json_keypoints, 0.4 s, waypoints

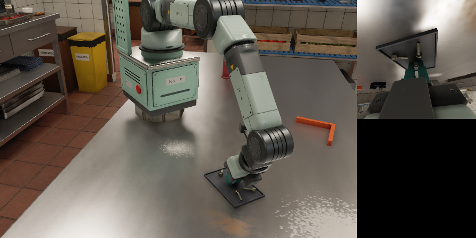R -52 -505 781, 12 56 -82, -98 20 0, 13. Camera -540 -1012 1318, 47 76 -46, 85 -53 0
{"arm": {"points": [-65.7, -572.2, 879.4, -35.5, -508.3, 781.0, -68.3, -501.7, 780.8]}}

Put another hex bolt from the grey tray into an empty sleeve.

{"arm": {"points": [-64.5, -571.1, 913.6, -40.9, -506.4, 814.8, -60.9, -502.3, 814.8]}}
